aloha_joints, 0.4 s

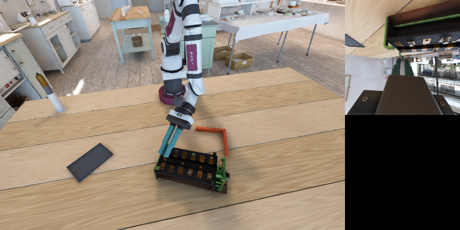R joints -6 39 128 -140 59 -25, 459 -109 114, 63 -58 -51, 69 72 5, 11. Camera 762 -117 539, -74 10 -66, 17 98 -4
[-0.104, 0.678, 2.227, -2.447, 1.031, -0.445, 0.13]

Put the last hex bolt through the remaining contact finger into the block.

[-0.146, 0.751, 2.231, -2.532, 1.171, -0.463, 0.00]
